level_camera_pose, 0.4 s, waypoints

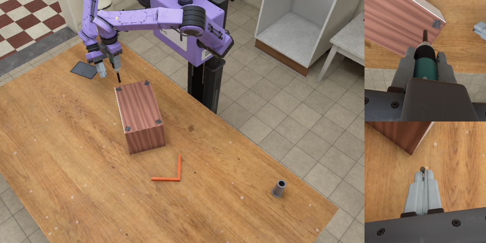R -401 1174 1142, 28 77 -58, -48 -40 -78, 2. L -293 975 1022, 0 100 0, -60 0 80, 31. Base. Camera 2122, 0 81 59, 100 0 0
R400794536528577442452460422002 L427744506500600500440500580031 B500500500

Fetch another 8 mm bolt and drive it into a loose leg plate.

R417783516545561435421494439000 L426743505500600500421500562000
